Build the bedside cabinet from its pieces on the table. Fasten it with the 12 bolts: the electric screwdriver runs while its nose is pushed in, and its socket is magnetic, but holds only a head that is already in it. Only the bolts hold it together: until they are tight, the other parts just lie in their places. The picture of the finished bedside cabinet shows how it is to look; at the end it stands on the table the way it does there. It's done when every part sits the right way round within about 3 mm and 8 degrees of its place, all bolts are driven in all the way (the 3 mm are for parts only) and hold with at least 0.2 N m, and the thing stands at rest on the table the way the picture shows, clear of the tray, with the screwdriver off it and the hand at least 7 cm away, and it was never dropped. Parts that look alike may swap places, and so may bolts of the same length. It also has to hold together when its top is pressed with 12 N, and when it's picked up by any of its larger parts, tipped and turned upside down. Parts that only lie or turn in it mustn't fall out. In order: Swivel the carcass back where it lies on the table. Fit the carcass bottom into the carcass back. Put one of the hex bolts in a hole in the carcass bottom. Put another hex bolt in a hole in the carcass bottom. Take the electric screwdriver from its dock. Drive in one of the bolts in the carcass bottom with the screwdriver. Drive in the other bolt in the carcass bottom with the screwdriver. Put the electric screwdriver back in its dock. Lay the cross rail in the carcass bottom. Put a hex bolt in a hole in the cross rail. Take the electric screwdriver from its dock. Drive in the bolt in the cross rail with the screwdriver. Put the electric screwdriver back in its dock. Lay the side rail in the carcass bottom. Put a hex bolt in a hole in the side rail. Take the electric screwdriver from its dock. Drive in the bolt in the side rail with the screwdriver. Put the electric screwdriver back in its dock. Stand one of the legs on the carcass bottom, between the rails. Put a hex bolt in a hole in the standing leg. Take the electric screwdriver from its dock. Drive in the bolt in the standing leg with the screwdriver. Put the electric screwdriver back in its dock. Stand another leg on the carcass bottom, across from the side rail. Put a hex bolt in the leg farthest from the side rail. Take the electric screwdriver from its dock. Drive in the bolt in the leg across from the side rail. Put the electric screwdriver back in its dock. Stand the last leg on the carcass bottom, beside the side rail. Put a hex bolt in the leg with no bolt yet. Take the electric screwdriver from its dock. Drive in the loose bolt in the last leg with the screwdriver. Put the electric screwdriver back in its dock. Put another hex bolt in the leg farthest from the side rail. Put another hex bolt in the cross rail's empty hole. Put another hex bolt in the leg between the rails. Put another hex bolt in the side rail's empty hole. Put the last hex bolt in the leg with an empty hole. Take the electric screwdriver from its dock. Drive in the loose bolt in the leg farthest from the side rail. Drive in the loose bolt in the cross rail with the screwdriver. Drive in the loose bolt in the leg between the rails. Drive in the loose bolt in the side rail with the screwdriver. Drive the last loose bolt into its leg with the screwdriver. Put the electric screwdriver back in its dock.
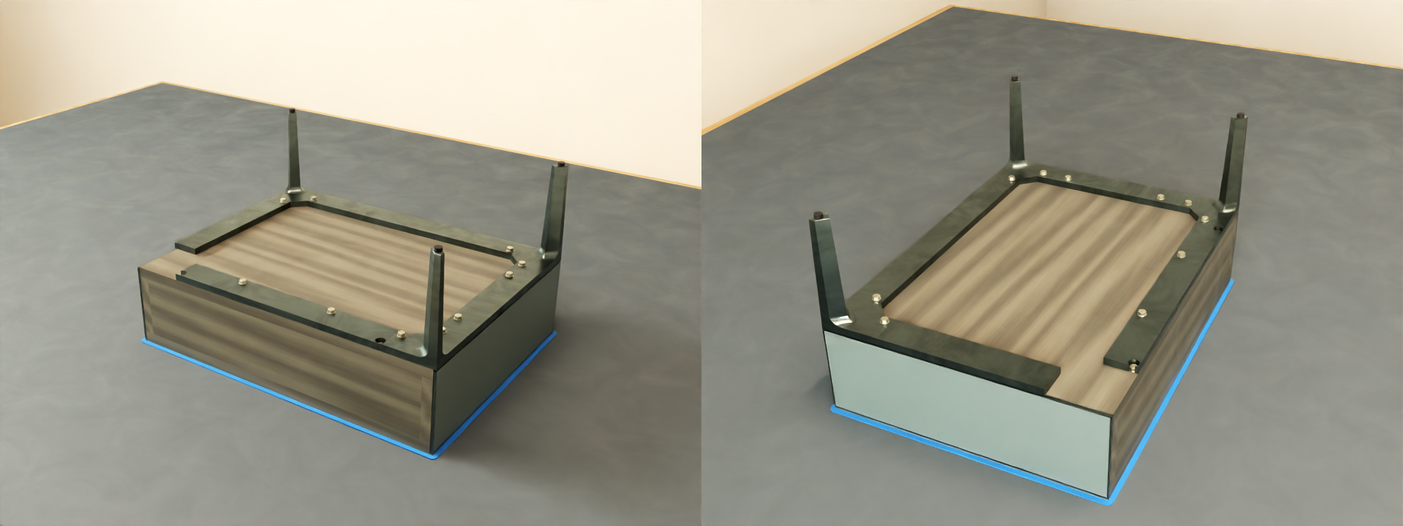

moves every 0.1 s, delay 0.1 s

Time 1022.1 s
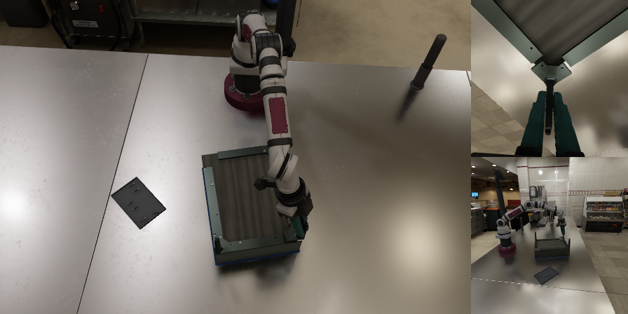C557 R544747351528594481557499582011

hold
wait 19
R500501500
R500503501
R500504501
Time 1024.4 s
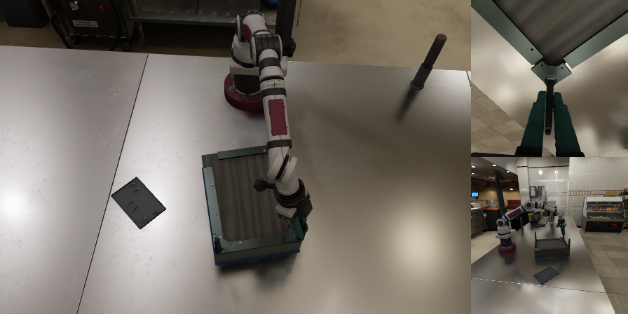C557 R544748351528594481557500582011

R500504500
hold
R499502500
R499502500
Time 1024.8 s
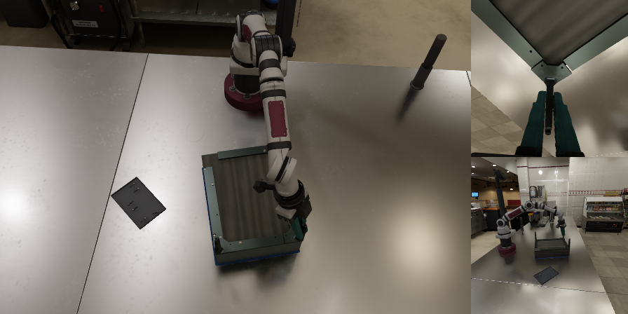C557 R544749351528594481557500582011

R499503501
hold
R499502500
R499502500
